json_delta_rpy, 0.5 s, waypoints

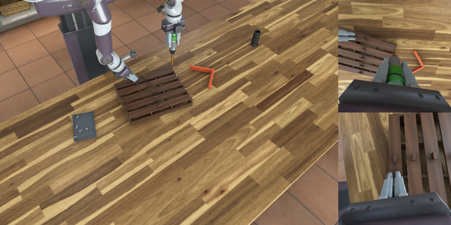R 300 82 60, 0 53 -85, 100 0 0, 8. L 327 285 213, -1 0 -100, 0 100 0, 33. Base. Camera 1247 -292 1022, -54 33 -77, 51 86 1

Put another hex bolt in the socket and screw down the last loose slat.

{"right": {"position": {"x": -0.5, "y": 0.5, "z": -3.7}, "rotation": {"roll": 0.0, "pitch": 0.1, "yaw": 0.0}, "grip": 0.10}, "left": {"position": {"x": 1.2, "y": 0.9, "z": -4.1}, "rotation": {"roll": 0.1, "pitch": -0.2, "yaw": 0.0}, "grip": 0.01}, "base": {"forward": 0.0, "left": 0.1, "turn_left": 0.0}}
